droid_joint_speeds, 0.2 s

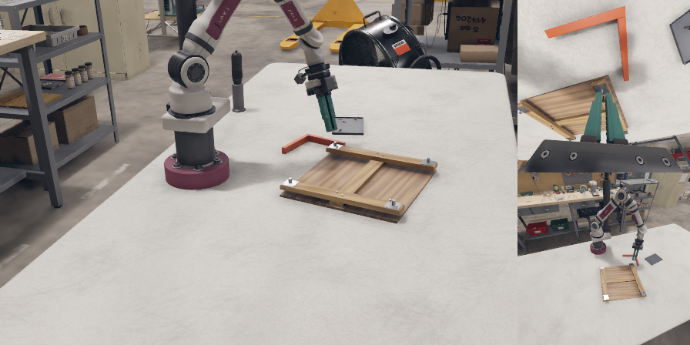R joints -50 34 112 -48 45 106, 310 232 841, 29 -22 -93, 61 79 1, 6. Camera 624 -1317 1419, -30 86 -41, 95 31 -4

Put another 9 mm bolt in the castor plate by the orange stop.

[0.00, 0.11, -0.03, -0.02, -0.05, 0.06, 1.00]
